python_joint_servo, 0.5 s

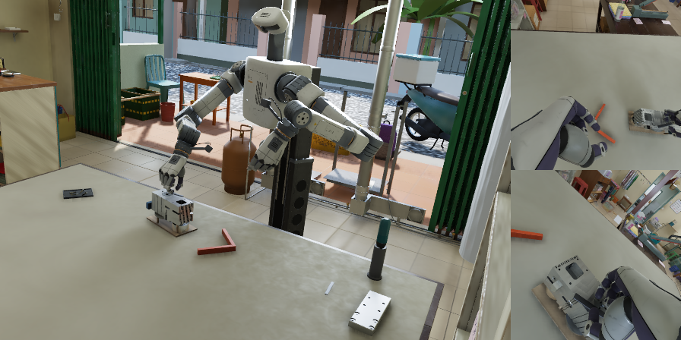R joints 52 1 -74 79 26 -65 41, 545 161 121, 2 1 -100, 83 56 2, 7, tips 18 31 106, 18 63 108, 7 44 74, -10 39 65, -21 39 59. L joints -36 61 54 120 85 -82 64, 389 437 311, 7 -68 -73, -71 -55 44, 9, tips 15 -29 125, 15 -64 125, 6 -43 74, -10 -40 66, -21 -39 60. Torso joints 761. Base. Camera 1108 1595 778, -50 -80 -34, -86 51 9
right.servo_j([0.912, 0.010, -1.287, 1.373, 0.448, -1.131, 0.712])
right.gripper.move(0.007)
right.move_thumb(0.018, 0.031, 0.106)
right.move_index(0.018, 0.063, 0.108)
right.move_middle(0.007, 0.044, 0.074)
right.move_ring(-0.010, 0.039, 0.065)
right.move_little(-0.021, 0.039, 0.059)
left.servo_j([-0.631, 1.068, 0.935, 2.089, 1.480, -1.425, 1.113])
left.gripper.move(0.009)
left.move_thumb(0.015, -0.029, 0.125)
left.move_index(0.015, -0.064, 0.125)
left.move_middle(0.006, -0.043, 0.074)
left.move_ring(-0.010, -0.040, 0.066)
left.move_little(-0.021, -0.039, 0.060)
torso.move(0.761)
base.move(0.000, 0.000, 0.000)

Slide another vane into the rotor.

right.servo_j([0.898, 0.007, -1.291, 1.358, 0.434, -1.115, 0.718])
right.move_thumb(0.018, 0.031, 0.107)
right.move_index(0.018, 0.062, 0.108)
right.move_ring(-0.010, 0.040, 0.066)
right.move_little(-0.021, 0.039, 0.060)
left.move_index(0.015, -0.065, 0.125)
